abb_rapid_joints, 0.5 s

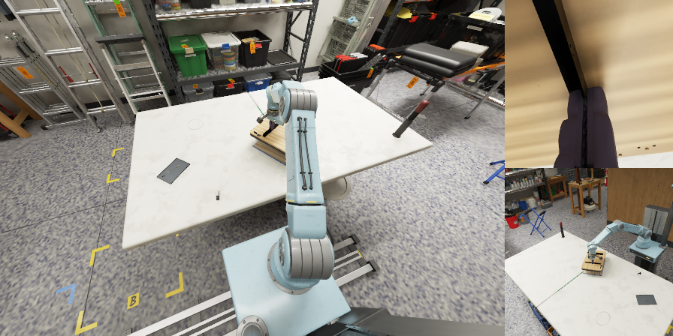R joints 21 58 7 61 -27 73 25, 697 -202 113, 1 0 -100, 86 51 1, 1. Torso joints 487. Base. Camera 12 159 708, 58 -21 -78, -34 -94 0
MoveAbsJ [21.1,57.7,7.4,60.6,-27.0,72.7,25.4], vmax, fine, tool0;
g_MoveTo 1.0;
Set_torso [487.1];
Set_base [0.0,0.0,0.0];

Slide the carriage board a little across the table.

MoveAbsJ [22.6,56.5,8.7,63.2,-28.0,71.5,26.1], vmax, fine, tool0;
g_MoveTo 0.0;
Set_torso [485.9];
